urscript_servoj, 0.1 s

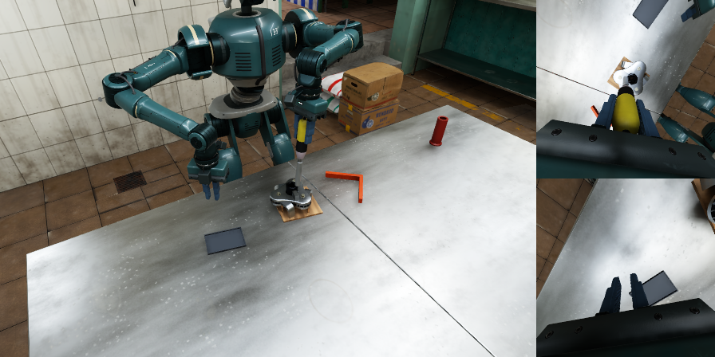R joints 87 60 -103 99 -94 75 -105, 460 -320 93, 0 0 -100, 58 81 0, 17. L joints 103 0 -95 57 -75 87 -19, 537 -52 268, 3 -10 -99, -97 -24 0, 33. Torso joints 374. Base. Camera 1295 -501 806, -72 32 -62, 43 90 -3
servoj([1.5264, 1.0453, -1.7916, 1.7206, -1.6392, 1.3172, -1.8360]) # right
rq_move(214) # right
servoj([1.7938, -0.0001, -1.6582, 1.0015, -1.3062, 1.5187, -0.3319]) # left
rq_move(180) # left
set_torso([0.374])
set_base([0.000, 0.000, 0.0000])

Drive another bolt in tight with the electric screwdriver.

servoj([1.5258, 1.0461, -1.7920, 1.7211, -1.6401, 1.3167, -1.8362]) # right
servoj([1.7707, 0.0921, -1.6499, 1.0603, -1.3123, 1.4802, -0.3651]) # left
rq_move(255) # left
